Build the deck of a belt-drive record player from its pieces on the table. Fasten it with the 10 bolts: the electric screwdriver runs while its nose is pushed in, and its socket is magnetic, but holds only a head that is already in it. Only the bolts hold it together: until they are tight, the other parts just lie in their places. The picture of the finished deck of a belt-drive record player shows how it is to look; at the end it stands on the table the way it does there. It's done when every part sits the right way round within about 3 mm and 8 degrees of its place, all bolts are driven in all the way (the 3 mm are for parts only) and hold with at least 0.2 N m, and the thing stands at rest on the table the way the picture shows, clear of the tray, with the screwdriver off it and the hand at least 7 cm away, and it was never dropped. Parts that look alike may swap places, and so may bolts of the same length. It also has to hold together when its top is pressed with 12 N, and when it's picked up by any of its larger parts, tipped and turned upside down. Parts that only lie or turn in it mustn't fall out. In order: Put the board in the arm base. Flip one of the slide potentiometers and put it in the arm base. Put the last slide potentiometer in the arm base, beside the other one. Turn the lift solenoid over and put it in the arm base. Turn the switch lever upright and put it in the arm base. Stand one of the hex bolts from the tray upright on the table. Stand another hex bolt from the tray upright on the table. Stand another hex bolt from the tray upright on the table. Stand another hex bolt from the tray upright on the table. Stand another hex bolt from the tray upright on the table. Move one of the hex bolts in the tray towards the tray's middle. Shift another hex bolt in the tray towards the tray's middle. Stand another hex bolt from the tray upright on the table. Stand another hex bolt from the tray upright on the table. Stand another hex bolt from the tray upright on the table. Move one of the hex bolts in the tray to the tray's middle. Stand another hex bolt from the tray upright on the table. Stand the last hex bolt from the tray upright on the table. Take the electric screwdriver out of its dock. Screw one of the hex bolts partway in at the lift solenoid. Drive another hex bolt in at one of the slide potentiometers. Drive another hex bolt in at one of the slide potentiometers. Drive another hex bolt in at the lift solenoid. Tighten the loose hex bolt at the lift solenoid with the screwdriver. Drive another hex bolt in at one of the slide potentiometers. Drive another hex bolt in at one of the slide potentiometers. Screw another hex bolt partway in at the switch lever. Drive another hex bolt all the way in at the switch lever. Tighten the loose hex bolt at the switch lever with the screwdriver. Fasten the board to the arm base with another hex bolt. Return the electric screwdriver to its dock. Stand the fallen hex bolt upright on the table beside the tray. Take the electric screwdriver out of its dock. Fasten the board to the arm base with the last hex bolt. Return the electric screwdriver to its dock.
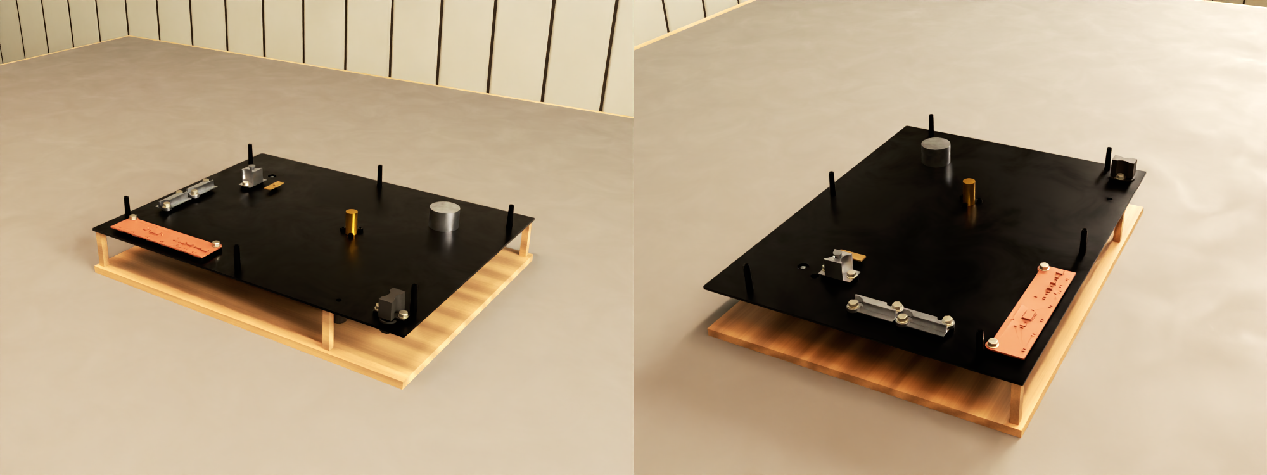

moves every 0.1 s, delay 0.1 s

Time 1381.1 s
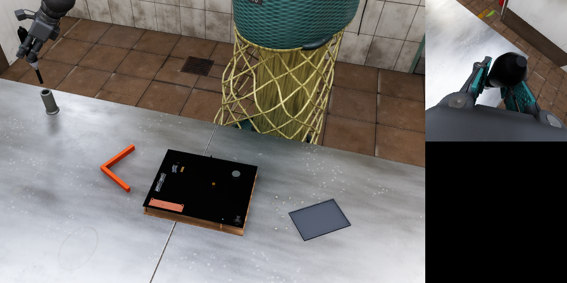C546 R355683529436576493490500599029e392589642

R513499466500496500500 B500500538
R518499457501495500500 B500500550
R523498457501494501500 B500500561
R524497463500495501500e503496468 B500500569
